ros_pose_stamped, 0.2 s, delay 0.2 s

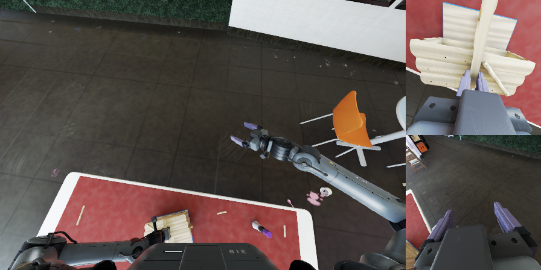R 478 -188 494, 60 60 -53, 71 -71 0, 94. L -22 223 166, -1 1 -100, -22 98 1, 17. Base. Head 0 69. Camera 216 0 1120, 36 0 -93, 0 -100 0
right_pose: {position: {x: 0.4783, y: -0.1879, z: 0.4938}, orientation: {x: -0.808, y: -0.334, z: -0.448, w: 0.185}}
right_gripper: {position: 0.0940}
left_pose: {position: {x: -0.0215, y: 0.2230, z: 0.1660}, orientation: {x: 0.110, y: -0.994, z: -0.003, w: 0.003}}
left_gripper: {position: 0.0173}
base: {forward: 0.0000, left: 0.0000, turn_left: 0.000}
head: {pan: -0.002, tilt: 1.200}

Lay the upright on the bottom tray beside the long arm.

left_pose: {position: {x: -0.0215, y: 0.2232, z: 0.1630}, orientation: {x: 0.110, y: -0.994, z: -0.004, w: 0.003}}
left_gripper: {position: 0.0114}
base: {forward: -0.0001, left: 0.0000, turn_left: 0.000}
head: {pan: -0.003, tilt: 1.200}
